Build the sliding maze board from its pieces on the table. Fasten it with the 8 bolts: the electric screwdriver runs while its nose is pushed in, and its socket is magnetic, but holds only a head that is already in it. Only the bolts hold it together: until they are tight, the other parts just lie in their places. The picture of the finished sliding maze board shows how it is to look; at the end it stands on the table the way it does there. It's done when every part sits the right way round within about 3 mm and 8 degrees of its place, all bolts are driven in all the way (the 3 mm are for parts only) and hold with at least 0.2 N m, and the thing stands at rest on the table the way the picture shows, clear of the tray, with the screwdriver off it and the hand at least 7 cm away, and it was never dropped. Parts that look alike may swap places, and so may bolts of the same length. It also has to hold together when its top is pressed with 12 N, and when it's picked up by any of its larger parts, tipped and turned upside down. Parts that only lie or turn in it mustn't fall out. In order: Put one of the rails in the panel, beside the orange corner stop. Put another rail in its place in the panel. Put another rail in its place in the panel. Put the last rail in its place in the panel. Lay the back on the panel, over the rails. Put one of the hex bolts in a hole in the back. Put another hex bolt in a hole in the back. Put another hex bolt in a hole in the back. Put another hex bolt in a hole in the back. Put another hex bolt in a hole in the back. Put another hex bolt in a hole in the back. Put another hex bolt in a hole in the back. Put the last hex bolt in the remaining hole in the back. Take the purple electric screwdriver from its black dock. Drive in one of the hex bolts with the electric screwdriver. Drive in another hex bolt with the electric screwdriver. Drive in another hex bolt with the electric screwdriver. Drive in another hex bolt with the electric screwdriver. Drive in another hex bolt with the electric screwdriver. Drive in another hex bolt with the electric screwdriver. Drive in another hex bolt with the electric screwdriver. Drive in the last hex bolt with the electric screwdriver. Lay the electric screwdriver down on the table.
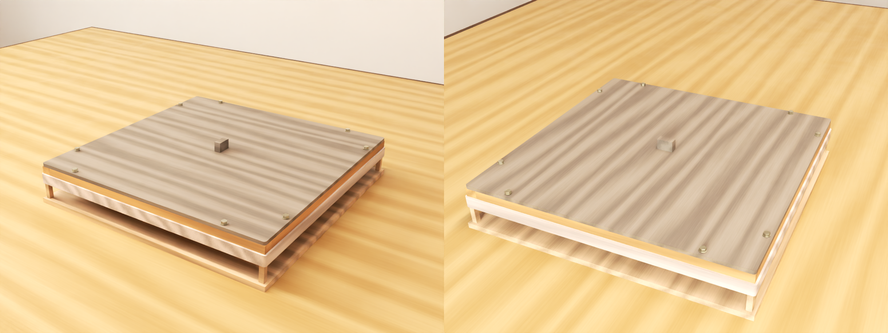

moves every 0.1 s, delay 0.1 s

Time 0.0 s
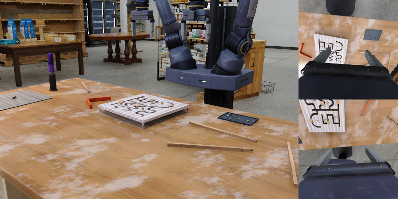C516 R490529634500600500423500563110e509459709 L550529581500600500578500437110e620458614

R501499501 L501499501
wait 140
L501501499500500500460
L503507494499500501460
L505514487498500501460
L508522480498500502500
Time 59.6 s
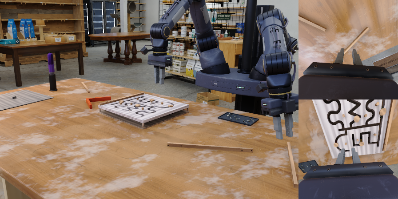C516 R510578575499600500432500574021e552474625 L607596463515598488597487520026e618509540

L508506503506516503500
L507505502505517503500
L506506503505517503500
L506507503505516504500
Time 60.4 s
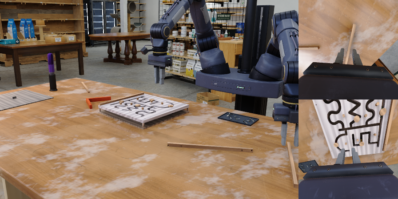C516 R510578575499600500432500574021e552474625 L613604464502600499595498470026e629511534

L502517502501506502500
L501514501
L500508501
hold
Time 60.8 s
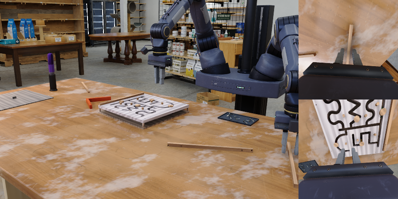C516 R510578575499600500432499574021e552474625 L613611464500600500594500465026e630515532

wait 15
L500499501500500500474
hold
hold
hold
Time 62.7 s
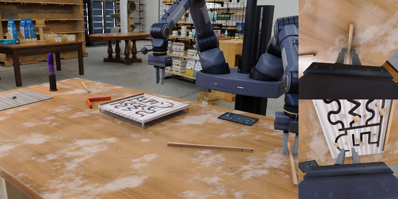C516 R510578575499600500432499574021e552474625 L613611464500600500594500465009e630515532

hold
hold
L501494502
L501485502
R504498499500501499505 L499475505
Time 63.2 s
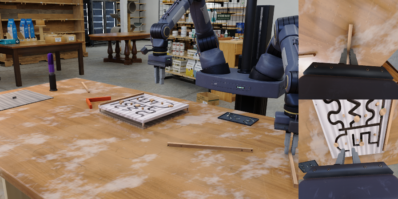C516 R510578575499600500432499574021e552474625 L613609465500600500594500465008e631513533

R512495494499504498500 L495469513501500501500
R520493487499508496500 L491468525502499504500
R527491481498512494500 L486470537503499508500
R530490479498514492500 L484475544504499510500
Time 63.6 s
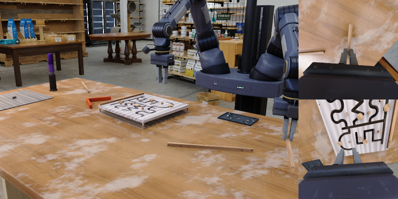C516 R517576571503600499439503579026e555473624 L610597472495600502594505466008e632497539

R530489479499515491500 L482477548504499511500e510462521
R529489480499515490500 L481480549505499512500
R528490482499515490500 L481481547505499513500
R527490483500516491500 L482483546505499514500
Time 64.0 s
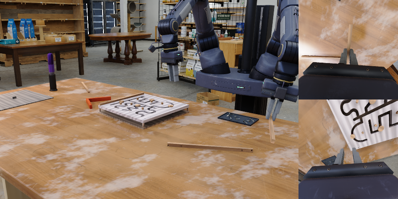C516 R529571562516599495460512591026e557474622 L602588492478597507592523468008e639482548

R527490483501516490500 L481483548505499515500
R526489483501515490500 L482483549505499515500
R525489484501515490500 L482482548505499514500
R526489483502515490500 L482481548505499514500
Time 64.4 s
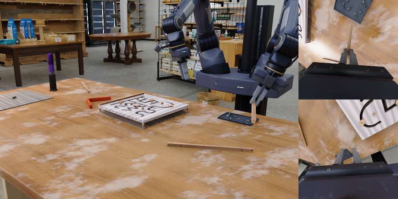C516 R541567554529595491484514598026e559475620 L594580513457589513585545472008e650473555

R527489481503515489500 L482481549505499514500
R527488481503514489500 L483483545504499512500
R528488481503514489500 L484485541504500510500
R529488481503513490500 L486486536503500509500
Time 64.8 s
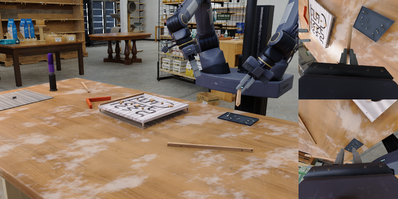C516 R553562545542590488508510599026e561477617 L586573533441579518575562477008e658468560

R531488480503513490500e509506490 L488486532502500508500
R528488482503511491500 L491489526502500505500
R523490485503508493500 L493492521501500503500
R515494491502505496500 L495494513500500502500
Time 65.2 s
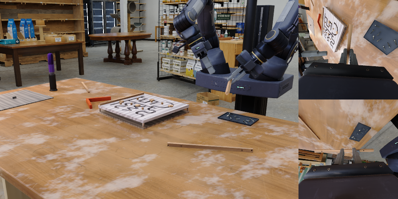C516 R566557537551584484527502596026e564479613 L581568546434572520569569479008e662466564

L498497507
R502499501
hold
R500499501
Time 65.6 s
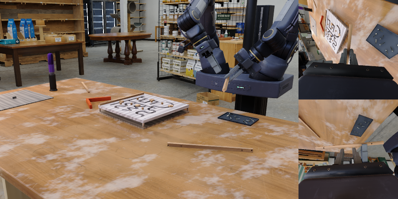C516 R568556535553583484530500595026e565479613 L580567548433571520568570479008e663465564

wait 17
R500500502501502499500
R501502502505508497500
R501503501508513495500
R501503501509515495500
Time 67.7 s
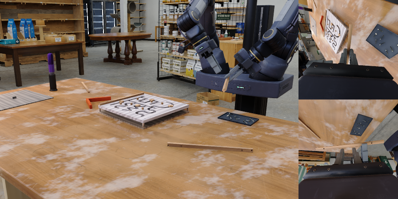C516 R569557535554582483537494593026e565480612 L580567548433571520568570479008e663465564

R501503501509515495500
R501502501509514495500
R500502502510515494500
R501501501510515494500
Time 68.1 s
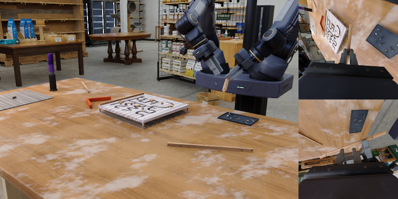C516 R569558535557580483556478580026e565481611 L580567548433571520568570479008e663465564

R501501501509514495500
R501501501509514495500
R501501502510514494500
R501502502510514494500
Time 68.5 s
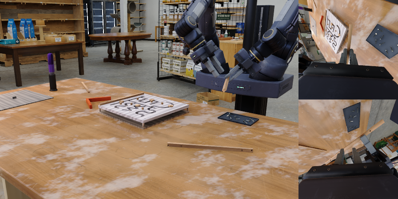C516 R570559535560578482569461561026e565481611 L580567548433571520568570479008e663465564

R501502501510514495500
R501501501510514495500
R501501501511514494500
R502501501511514494500
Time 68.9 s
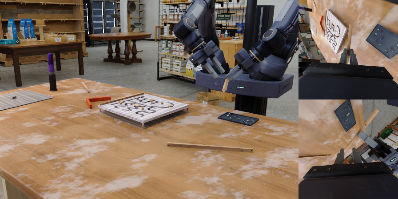C516 R570560535562576481576447538026e565482610 L580567548433571520568570479008e663465564

R502501501510513494500
R502501501510513494500e504503495
R502502501511513495500
R503502500511513495500
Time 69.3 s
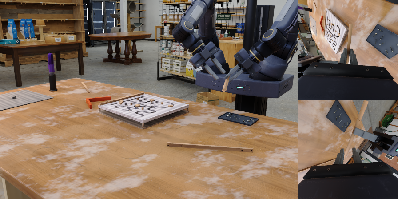C516 R571561535565573480576436513026e567483608 L580567548433571520568570479008e662465564

R503502500511513494500
R502501501511513494500
R503502501510511495500
R506505500507508496500
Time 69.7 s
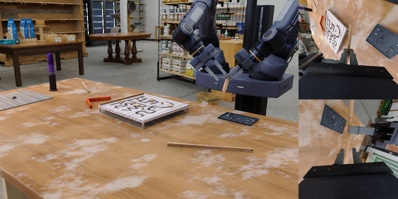C516 R572562535567571480570430487026e567484607 L580567548433571520568570479008e662465564

R508508499504504498500
R510510499
R509509499
R505505500
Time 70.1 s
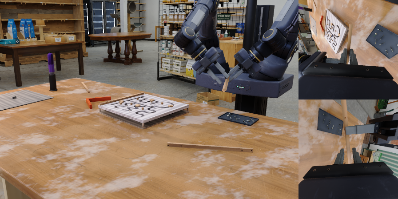C516 R575566534568570480567429479026e568486606 L580567548433571520568570479008e662465564

R502501501
hold
R500499501500500500474
hold
hold
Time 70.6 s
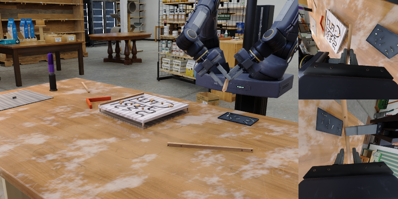C516 R576567533568570480567429479026e568486605 L580567548433571520568570479008e662465564

hold
hold
hold
L500499501500500500518
hold
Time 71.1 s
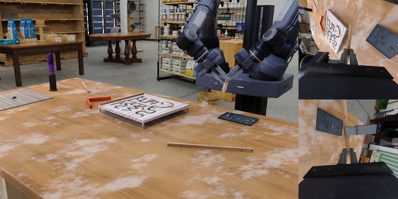C516 R576567533568570480567429479011e568486605 L580567548433571521568570479008e662465564

hold
R500499501499500500500
hold
hold
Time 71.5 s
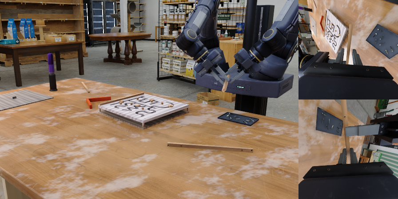C516 R576567533568570480567429479011e568486605 L580567548433571521568570479026e662465564

L503497501
L509491499
R500499502 L512484500
L511478505499501501500
